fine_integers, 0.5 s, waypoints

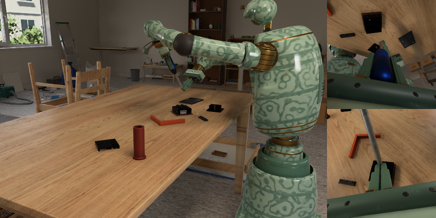R 525 46 133, 32 69 -65, 91 -42 -1, 2. L 564 133 265, -21 -48 -85, 54 -78 31, 34. Base. Camera -92 1522 427, 44 -87 -25, -89 -45 0
52466,4646,13322,-21141,-13453,-9647,150,56448,13346,26495,25797,6960,-4736,3439,0,0,0

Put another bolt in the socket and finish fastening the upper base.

52620,5004,13902,-21078,-13442,-9719,337,56378,13260,26373,25832,6958,-4737,7,0,5,2
